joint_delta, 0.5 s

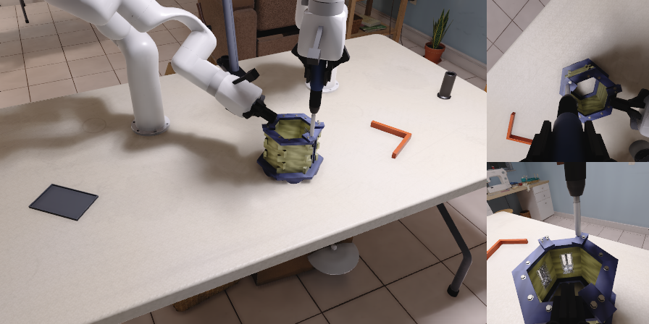R joints 92 -33 -64 166 -171 40 151, 378 -67 916, 73 58 -35, 59 -80 -11, 0. L joints 24 17 16 80 -5 84 -3, 505 -4 1088, -1 0 -100, -68 -73 0, 34. Camera 1307 -566 1572, -72 33 -62, 42 91 0

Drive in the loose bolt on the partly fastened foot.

R506508492501501496505501 L499498500516499486501466
